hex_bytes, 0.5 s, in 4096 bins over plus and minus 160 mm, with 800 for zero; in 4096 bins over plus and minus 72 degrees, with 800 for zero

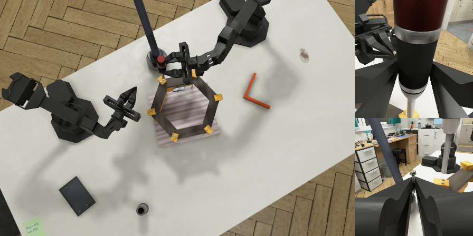R -158 1148 327, 50 15 86, 87 -2 -50, 2. L -51 1076 388, -95 31 -9, -10 0 100, 30. Camera 1414, 0 98 19, 100 0 0

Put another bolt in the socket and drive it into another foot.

804802800800800800FFF8C87F87C18087FC8049DD
